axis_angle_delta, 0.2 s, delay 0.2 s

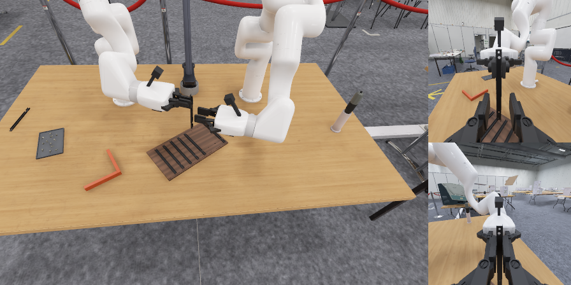R 432 -25 1039, 34 94 0, 94 -34 0, 9. L 452 35 992, -34 -94 1, -94 34 0, 32. Camera 1005 -18 1514, -63 11 -77, 11 99 6

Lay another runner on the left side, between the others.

right gripper: 0.0
left position: -0.4 -1.5 0.2; rotation: -0.19 -0.07 -0.98 0.1
